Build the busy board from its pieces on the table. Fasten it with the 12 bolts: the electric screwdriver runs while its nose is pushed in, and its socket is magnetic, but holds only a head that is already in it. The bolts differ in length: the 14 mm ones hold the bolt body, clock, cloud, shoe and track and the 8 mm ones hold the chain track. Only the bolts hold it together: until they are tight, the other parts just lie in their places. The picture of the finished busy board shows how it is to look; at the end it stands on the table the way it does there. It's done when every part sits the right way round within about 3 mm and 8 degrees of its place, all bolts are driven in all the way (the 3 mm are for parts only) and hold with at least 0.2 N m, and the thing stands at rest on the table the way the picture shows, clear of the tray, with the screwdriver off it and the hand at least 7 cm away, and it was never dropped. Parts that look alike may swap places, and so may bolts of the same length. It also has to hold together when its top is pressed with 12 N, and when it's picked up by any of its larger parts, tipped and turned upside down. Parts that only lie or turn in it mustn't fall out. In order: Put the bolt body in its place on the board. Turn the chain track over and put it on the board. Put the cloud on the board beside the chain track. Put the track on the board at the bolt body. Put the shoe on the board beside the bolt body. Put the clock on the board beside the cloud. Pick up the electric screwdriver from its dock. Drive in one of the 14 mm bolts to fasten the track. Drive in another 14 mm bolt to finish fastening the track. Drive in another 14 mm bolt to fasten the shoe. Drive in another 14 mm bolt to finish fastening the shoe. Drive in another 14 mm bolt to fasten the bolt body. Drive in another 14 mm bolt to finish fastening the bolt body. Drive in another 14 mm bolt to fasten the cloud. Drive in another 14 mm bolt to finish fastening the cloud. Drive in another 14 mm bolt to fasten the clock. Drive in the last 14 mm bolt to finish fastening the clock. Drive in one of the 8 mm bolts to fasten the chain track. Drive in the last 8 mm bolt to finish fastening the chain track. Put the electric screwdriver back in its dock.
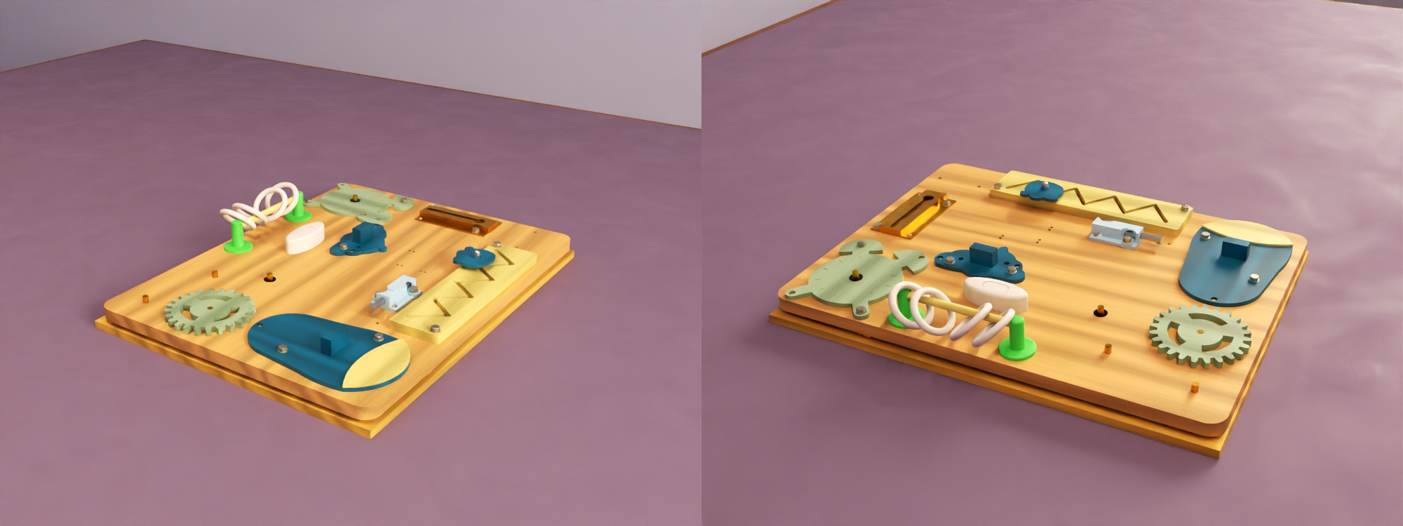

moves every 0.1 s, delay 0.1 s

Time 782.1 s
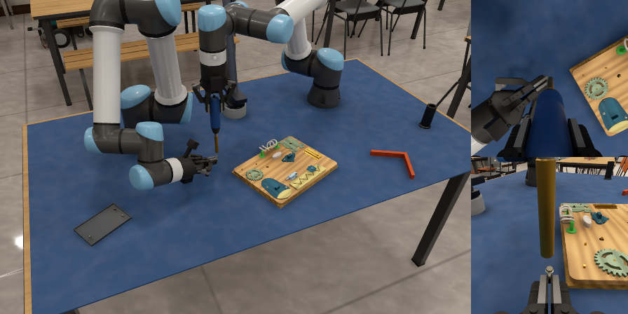C540 R480715505570529566569499427002 L483665509500600500598500519032

R502500503
R502500502501500499500
hold
hold
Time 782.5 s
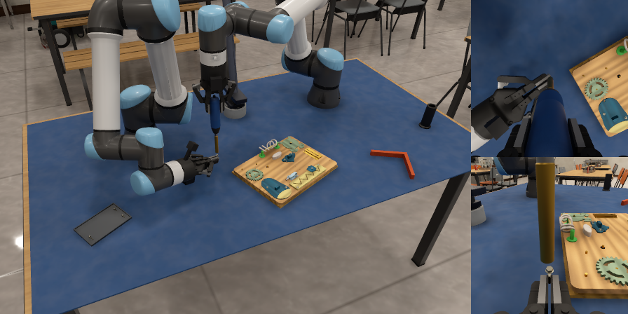C540 R481715506571523567569500427002 L483665509500600500598500519032

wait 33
L500500499
L501501498
L501503498
L500504499
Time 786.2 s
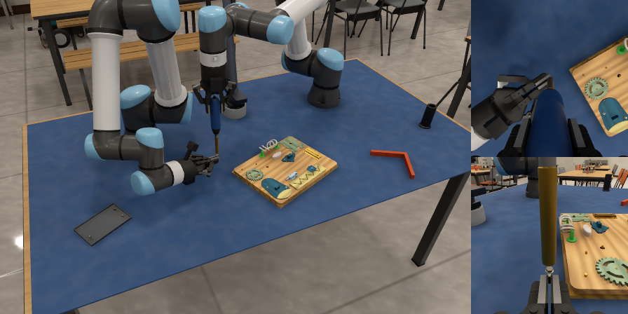C540 R481715506571523567569500427002 L483666508500600500598500519032

L500504500
L500503500
L500503500
hold
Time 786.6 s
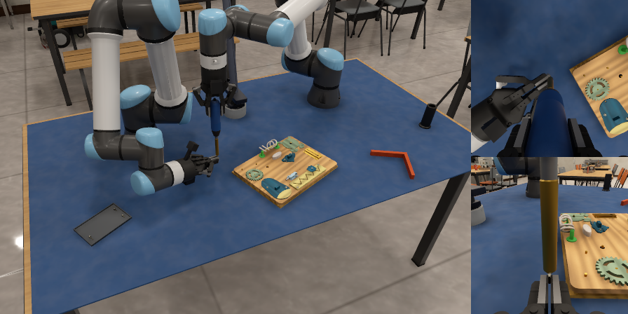C540 R481715506571523567569500427002 L483668508500600500598500519032

L500501501500499500500
L501500501500496500500
L500501501500493500500
L500501499501489500500
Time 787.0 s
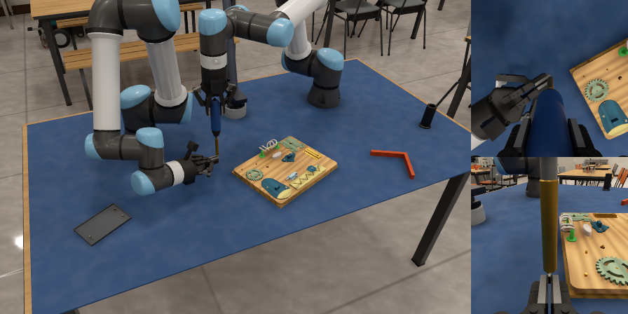C540 R481715506571523567569500427002 L483668508500600500597500523032

R500499500 L499501498501485500500
L500500498500484501500
L500499499499484501500
L501499499499483501500
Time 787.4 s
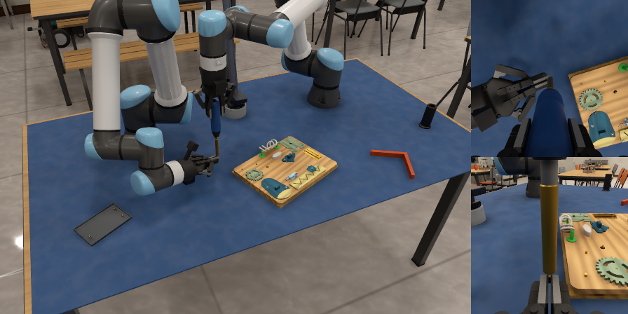C540 R481715506571523567569500427002 L483668508500600501590499544032

L500499499499478500500
L500499499499470500500
L500500499499462500500
L502500499499457501500
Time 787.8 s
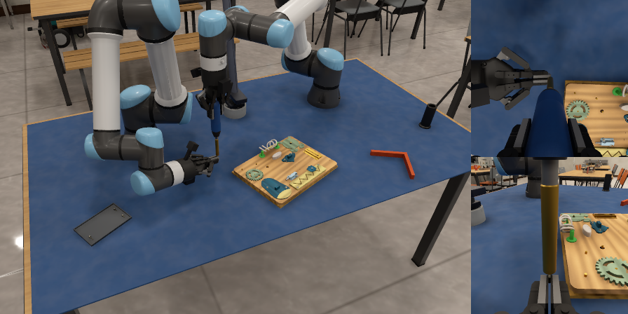C540 R481715506571523567569500427002 L483668508501600501566499575032

L502500499499454501500
L500500499499454500500
L500500499499456500500
L499499499498459500500
